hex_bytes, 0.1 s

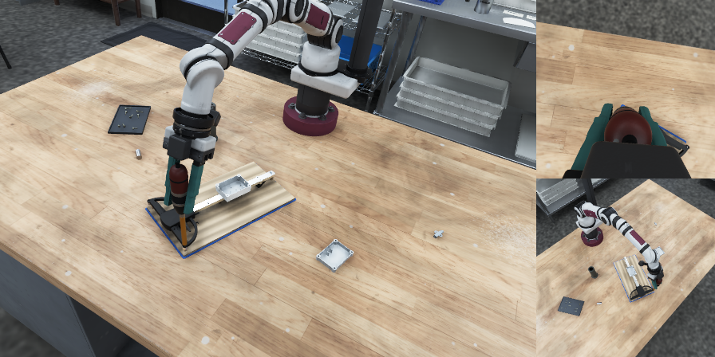R -123 530 528, -16 93 -32, -90 0 44, 32. Camera 1448, 5 66 75, 100 -8 0

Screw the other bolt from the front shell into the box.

8008068017F2801839FE2
